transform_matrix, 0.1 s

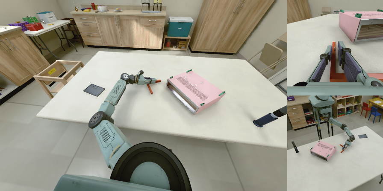R 881 14 38, 39 -88 -26, -91 -41 0, 16. Base. Camera 233 11 571, 65 9 -75, 13 -99 0
matrix: 0.106 -0.913 0.393 0.881 -0.236 -0.407 -0.882 0.014 0.966 0.001 -0.259 0.038; gripper: 0.016
base: 0.000 0.000 0.000

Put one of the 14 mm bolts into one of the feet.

matrix: 0.104 -0.913 0.393 0.885 -0.237 -0.407 -0.882 0.009 0.966 -0.001 -0.259 0.036; gripper: 0.013
